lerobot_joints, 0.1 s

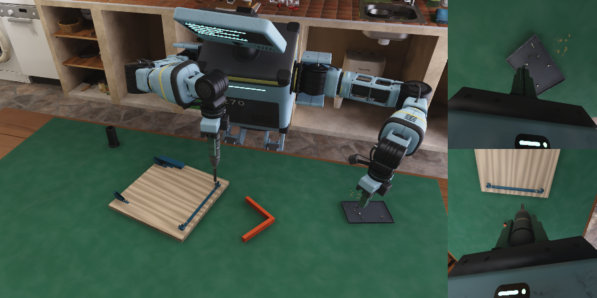R joints 138 11 -84 81 -76 101 -22, 514 -8 252, 0 -1 -100, -100 -9 0, 35. L joints 132 83 -105 106 -84 82 -105, 438 464 68, 0 -12 -99, -81 59 -7, 2. Torso joints 329. Base. Camera 1317 261 889, -76 -23 -60, -27 96 -1
{"right_j1.pos": 138.2, "right_j2.pos": 10.6, "right_j3.pos": -84.0, "right_j4.pos": 81.0, "right_j5.pos": -75.8, "right_j6.pos": 101.3, "right_j7.pos": -22.5, "right_grip.pos": 32, "left_j1.pos": 131.6, "left_j2.pos": 83.3, "left_j3.pos": -104.7, "left_j4.pos": 105.7, "left_j5.pos": -83.5, "left_j6.pos": 82.0, "left_j7.pos": -104.7, "left_grip.pos": 2, "t1.pos": 328.6, "forward.pos": 0.0, "left.pos": 0.0, "turn_left.pos": 0.0}

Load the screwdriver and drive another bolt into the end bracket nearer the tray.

{"right_j1.pos": 137.8, "right_j2.pos": 11.0, "right_j3.pos": -84.5, "right_j4.pos": 81.5, "right_j5.pos": -75.6, "right_j6.pos": 100.6, "right_j7.pos": -16.4, "right_grip.pos": 23, "left_j1.pos": 129.5, "left_j2.pos": 80.8, "left_j3.pos": -104.6, "left_j4.pos": 107.0, "left_j5.pos": -76.2, "left_j6.pos": 76.2, "left_j7.pos": -98.2, "left_grip.pos": 0, "t1.pos": 333.6, "forward.pos": 0.0, "left.pos": 0.0, "turn_left.pos": 0.0}
